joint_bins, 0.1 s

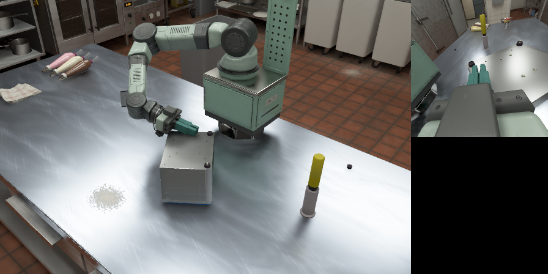R joints 69 94 65 111 -13 59 -109, 336 43 167, -27 94 -19, 96 28 -1, 6. Camera 1136 790 892, -62 -54 -57, -66 75 0

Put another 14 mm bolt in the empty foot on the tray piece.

128 128 128 128 128 128 128 0
